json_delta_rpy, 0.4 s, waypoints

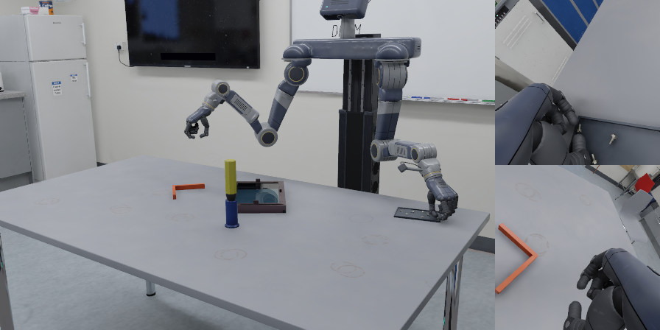R 422 -489 188, 0 0 -100, 82 -57 -1, 8, tips 17 30 107, 18 63 108, 7 43 74, -10 40 66, -21 39 60. L 340 494 1, 4 5 -100, -61 -79 -7, 5, tips 17 -33 106, 18 -61 107, 7 -44 74, -10 -40 66, -21 -39 60. Base. Camera 1988 941 602, -78 -58 -24, -59 80 -2

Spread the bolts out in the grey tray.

{"right": {"position": {"x": 0.2, "y": 0.2, "z": -0.1}, "rotation": {"roll": 0.0, "pitch": 0.1, "yaw": 0.0}, "thumb": {"thumb_x": -0.1, "thumb_y": -0.2, "thumb_z": 0.1}, "middle": {"middle_x": 0.0, "middle_y": 0.0, "middle_z": 0.1}, "ring": {"ring_x": -0.1, "ring_y": 0.1, "ring_z": 0.0}, "little": {"little_x": 0.2, "little_y": 0.0, "little_z": 0.0}}, "left": {"position": {"x": -0.2, "y": -0.4, "z": -2.2}, "rotation": {"roll": -0.1, "pitch": 0.2, "yaw": -0.1}, "grip": 0.00, "thumb": {"thumb_x": 0.0, "thumb_y": -5.0, "thumb_z": 0.0}, "index": {"index_x": -0.2, "index_y": 5.5, "index_z": 1.5}, "middle": {"middle_x": 0.0, "middle_y": 0.0, "middle_z": 0.2}, "ring": {"ring_x": 0.0, "ring_y": 0.0, "ring_z": 0.1}, "little": {"little_x": 0.2, "little_y": 0.0, "little_z": 0.1}}, "base": {"forward": 0.0, "left": 0.1, "turn_left": 0.0}}
